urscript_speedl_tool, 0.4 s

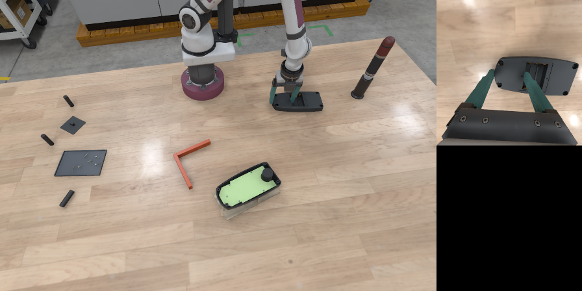R 213 673 651, 0 99 14, 100 0 0, 66. Camera 697, -3 83 56, 100 3 0

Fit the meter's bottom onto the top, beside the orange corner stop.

speedl(in_tool([-0.002, -0.003, -0.026, 0.00, 0.00, 0.00]), a=5)
rq_move(78)
